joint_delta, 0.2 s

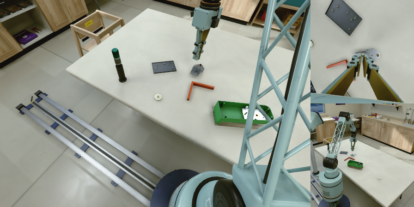R joints 0 38 99 1 53 -46, 757 1 112, -17 2 -99, 69 -71 -13, 6. Torso joints 7. Base. Head 2 57. Camera 50 213 664, 55 2 -84, 4 -100 0

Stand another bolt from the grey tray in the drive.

R555470575583377309501 B500500500
